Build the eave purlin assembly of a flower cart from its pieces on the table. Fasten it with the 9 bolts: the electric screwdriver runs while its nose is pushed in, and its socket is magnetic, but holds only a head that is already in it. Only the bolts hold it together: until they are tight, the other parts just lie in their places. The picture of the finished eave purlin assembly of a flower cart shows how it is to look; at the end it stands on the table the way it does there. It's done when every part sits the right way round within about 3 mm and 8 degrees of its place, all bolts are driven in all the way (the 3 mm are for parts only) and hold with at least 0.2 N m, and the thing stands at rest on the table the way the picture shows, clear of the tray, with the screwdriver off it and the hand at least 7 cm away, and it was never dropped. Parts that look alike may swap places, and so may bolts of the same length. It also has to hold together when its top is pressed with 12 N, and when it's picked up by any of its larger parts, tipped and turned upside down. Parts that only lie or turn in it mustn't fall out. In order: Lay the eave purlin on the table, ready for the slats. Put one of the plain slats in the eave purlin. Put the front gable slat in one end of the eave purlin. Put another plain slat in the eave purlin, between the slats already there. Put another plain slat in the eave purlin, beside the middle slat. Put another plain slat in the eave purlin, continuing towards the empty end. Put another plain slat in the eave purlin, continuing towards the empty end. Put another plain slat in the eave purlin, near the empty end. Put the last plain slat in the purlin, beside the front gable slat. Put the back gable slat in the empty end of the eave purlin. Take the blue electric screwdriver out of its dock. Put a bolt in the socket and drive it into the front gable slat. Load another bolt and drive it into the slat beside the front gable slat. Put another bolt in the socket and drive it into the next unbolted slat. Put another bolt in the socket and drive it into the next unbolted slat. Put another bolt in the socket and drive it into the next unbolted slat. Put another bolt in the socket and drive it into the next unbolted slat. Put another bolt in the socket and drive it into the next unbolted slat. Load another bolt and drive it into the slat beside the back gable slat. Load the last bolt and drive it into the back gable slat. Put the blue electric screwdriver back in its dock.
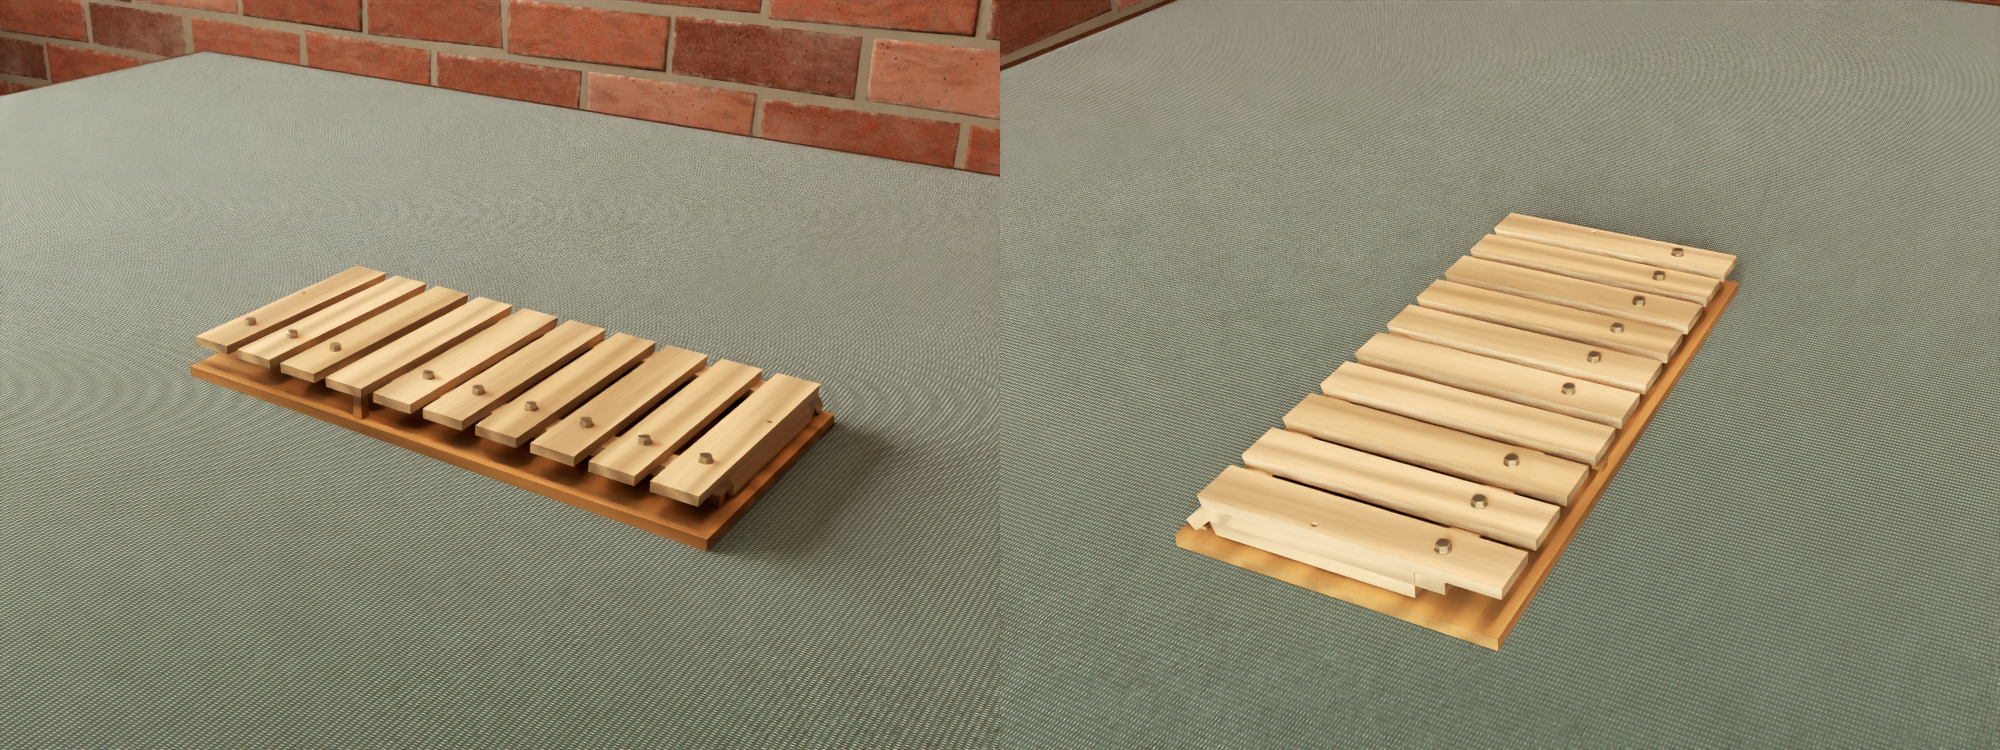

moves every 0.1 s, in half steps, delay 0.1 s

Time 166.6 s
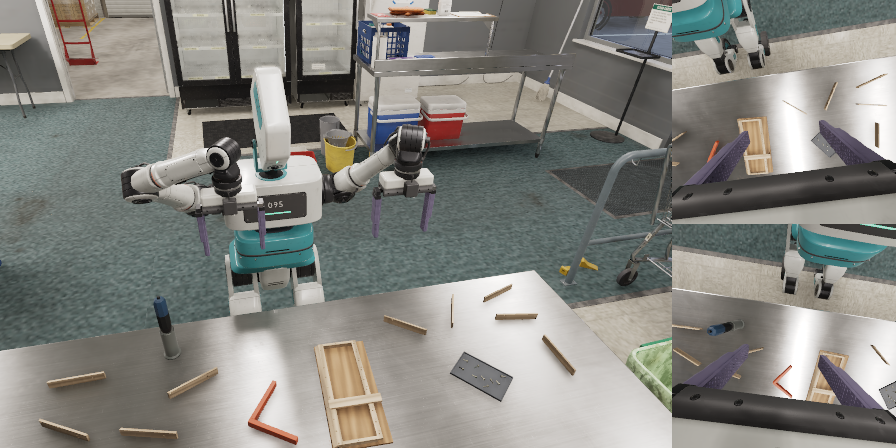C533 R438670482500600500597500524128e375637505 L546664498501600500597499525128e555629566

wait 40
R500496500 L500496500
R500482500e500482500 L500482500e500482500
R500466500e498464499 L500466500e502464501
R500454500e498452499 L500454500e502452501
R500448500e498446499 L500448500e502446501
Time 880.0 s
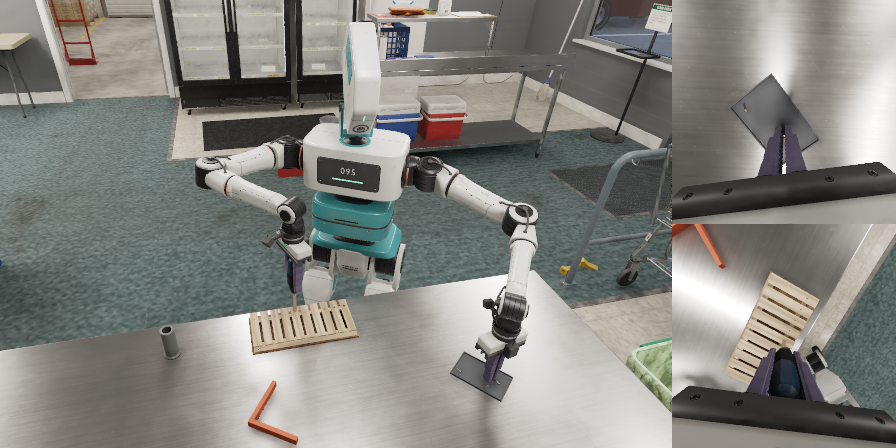C533 R474721505500600499445500583031e410647545 L612752450501600500590499543006e636666519

R500508500 L493492509
R500508500 L488492513
R500510500 L486496516
R500512500 L484502516
R500510500 L486508512
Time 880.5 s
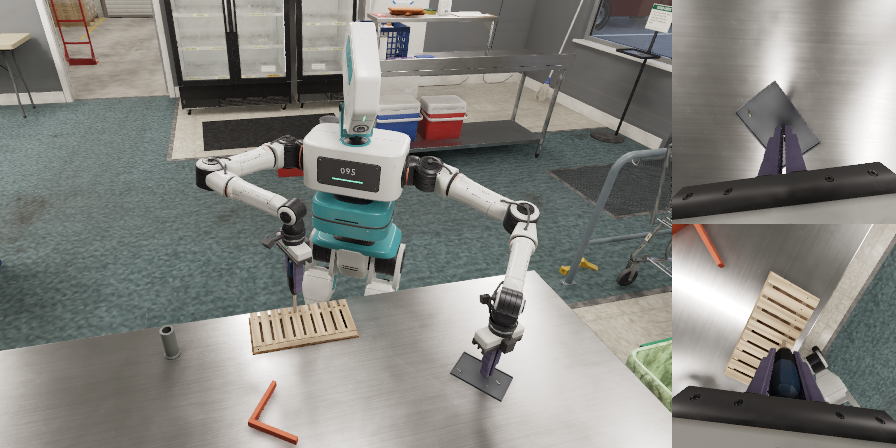C533 R474722505500600499445501583031e410648545 L610751453501600500590499543006e637665521

L493508507500500500514
R500510500 L498508504
L500506500500500500506
hold
L498500500500500500493
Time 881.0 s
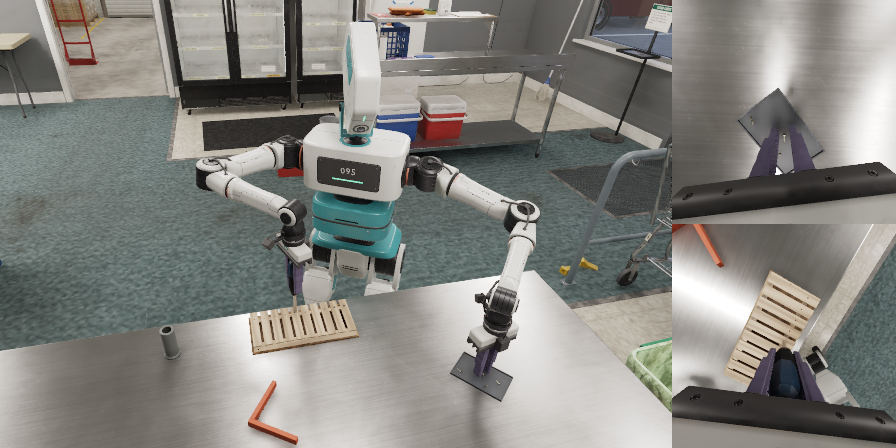C533 R474723505500600500445500583031e410648545 L608752455501600500590499543020e638666522

L498500500
R500508502
hold
L500500498
hold
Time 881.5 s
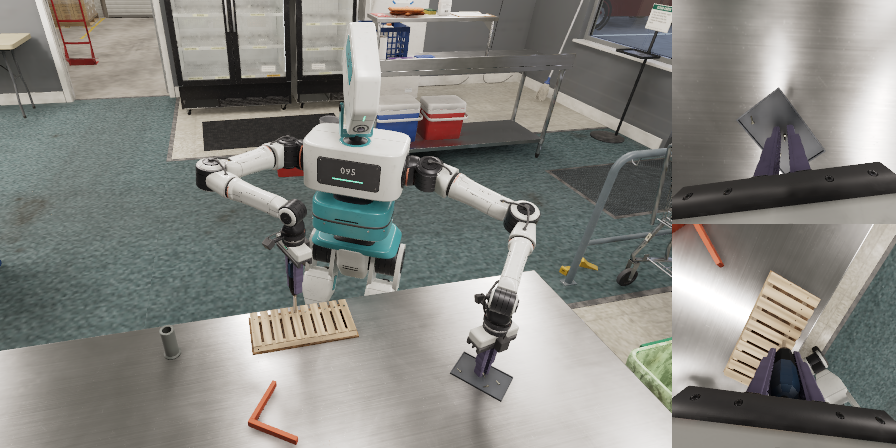C533 R474723505500600499445500583031e410648545 L608752455501600500590499543013e638666522

L503500494
R500510500 L505500491
L506500487
L506500483
L506502481
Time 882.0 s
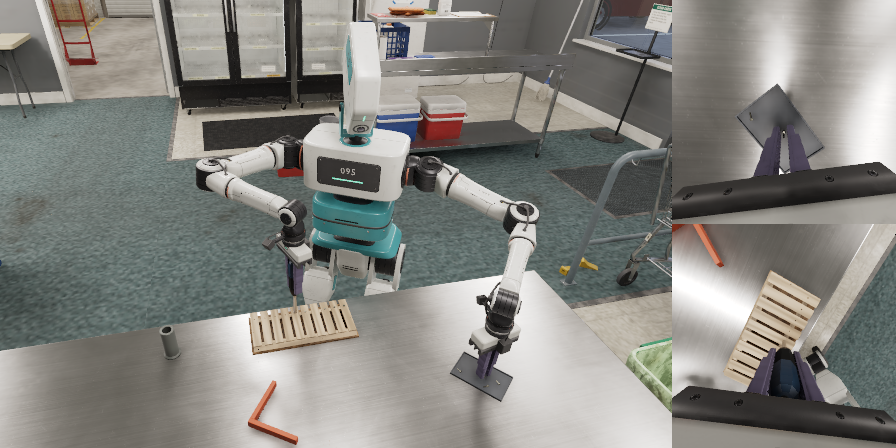C533 R474723505500600499445500583031e410649545 L609752453501600500590499543013e637666521

L508504483
L505504489
L503504492
hold
hold
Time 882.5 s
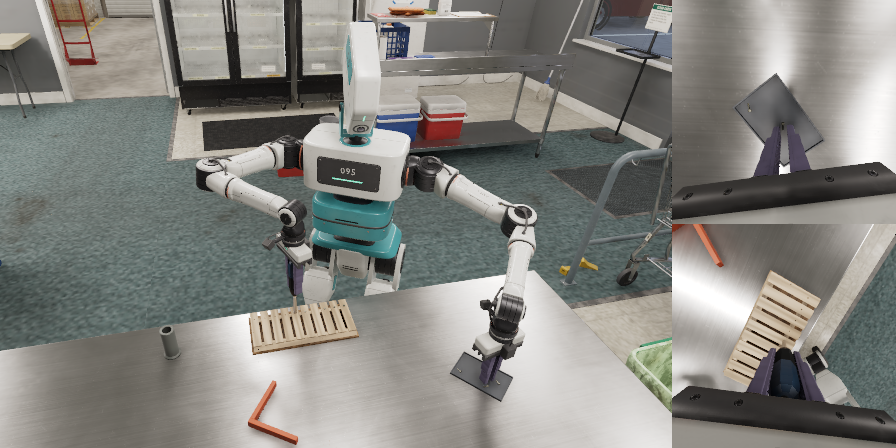C533 R474723505500600499445500583031e410649545 L611753449501600500590499543013e635667518

L500504498500500500497
hold
R500510500
L500506500498500500490
hold
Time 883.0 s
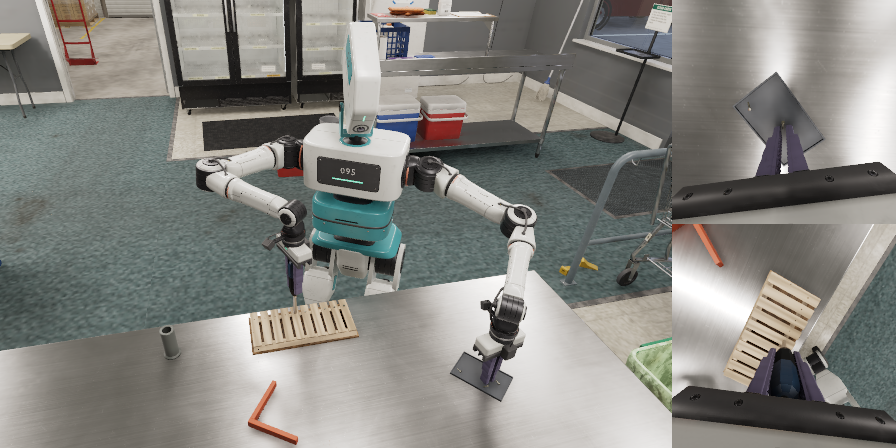C533 R474723505500600499445500583031e410649545 L611753449501600500590499543009e635667518

L502506502500500500505
hold
hold
hold
L502506502502500498495
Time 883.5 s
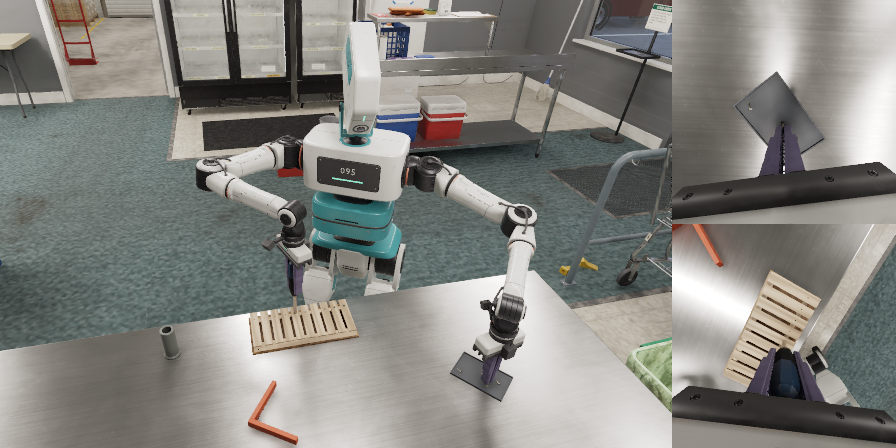C533 R474723505500600499445500583031e410649545 L611753449501600499590500543003e635667519

R500498498 L500502500500500500500
hold
hold
hold
R500504500
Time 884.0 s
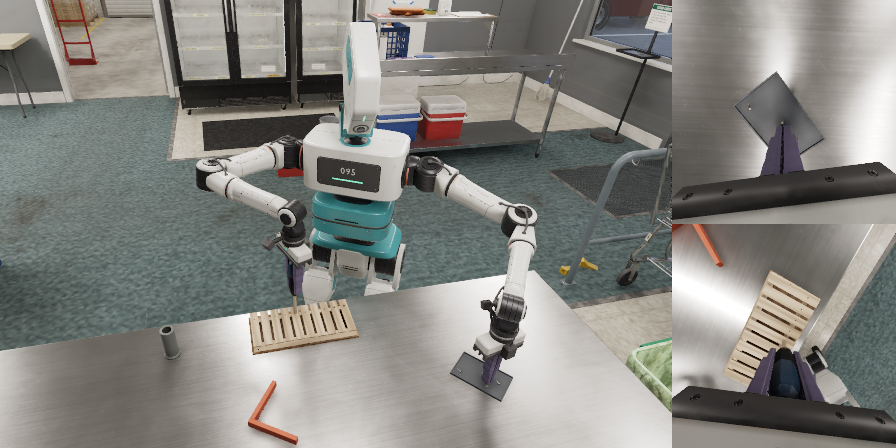C533 R474723505500600500445500583031e410649545 L611753449501600499590500543002e635667519

hold
hold
hold
hold
L498496500
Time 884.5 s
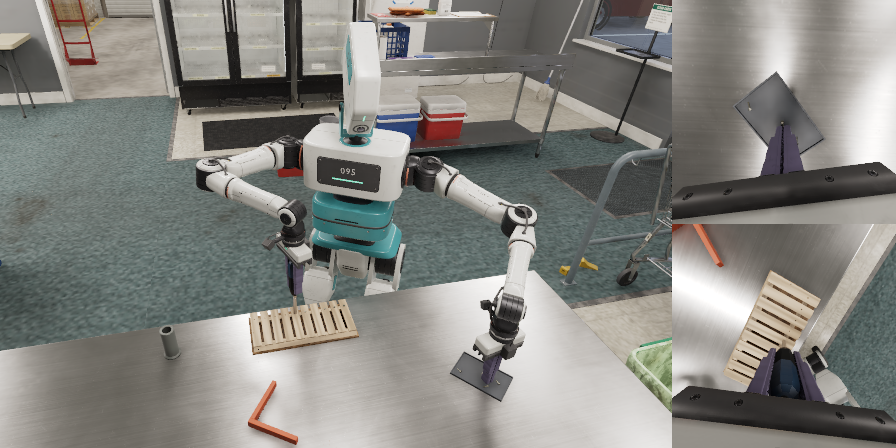C533 R474723505500600500445500583031e410649545 L611753449501600499590500543002e635667519

L498488500
L492476503502498502500
L479468507503494506500
L458462515505490511500
L437460522506488513500
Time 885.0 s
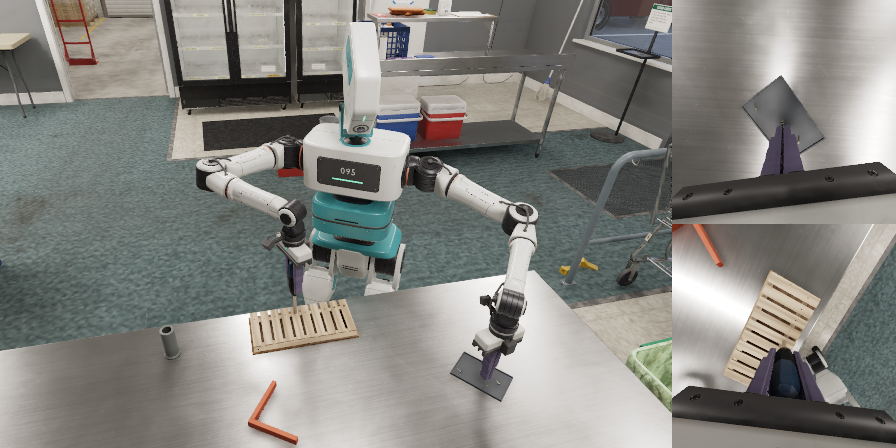C533 R474723505500600500445500583031e410649545 L608748450499600500590501545002e636665519

L420464526508484517500
L407470533509480521500
L401476536511480524500
L399482536511480524500
L399488536513480522500
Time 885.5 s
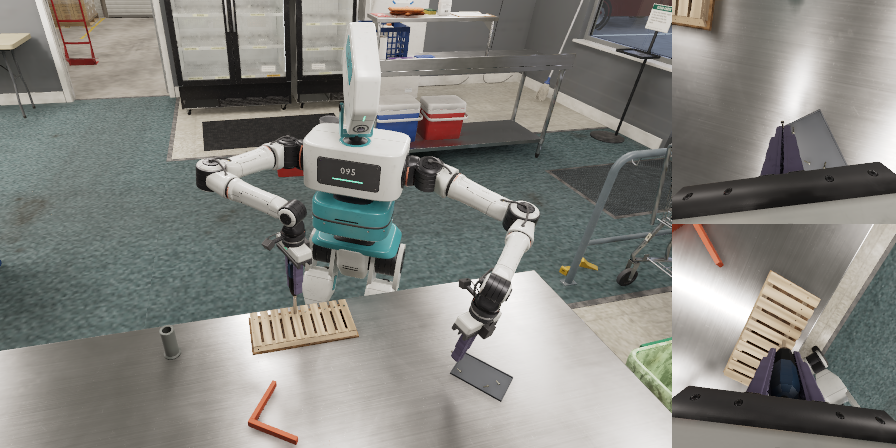C533 R474723505500600500445500583031e410649545 L586739458482598505580512559002e636665519

L399494536513480522500
L399496536515480522500e489506491
L399494536515482522500
L399494536515482522500
L399492536516482520500
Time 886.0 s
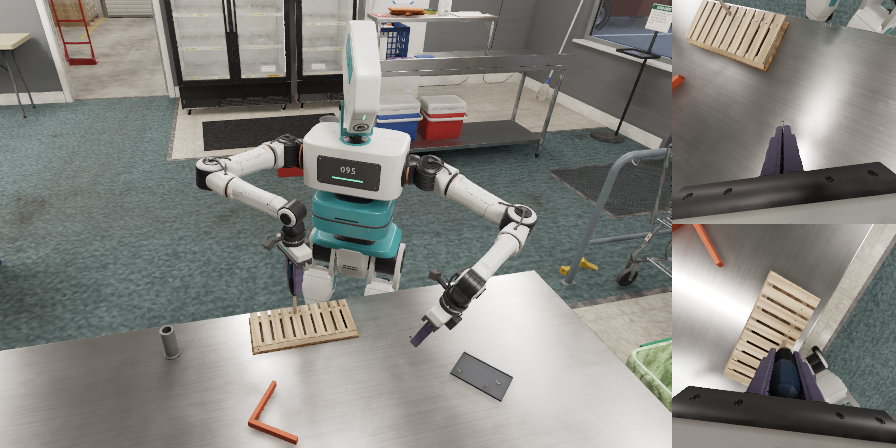C533 R474723505500600500445500583031e410648545 L558737468461591513564517575002e633667517

L399490534518482520500
L397492536518482520500
L399492536518484520500e478518483
L401494536520484521500
L401498536520484521500
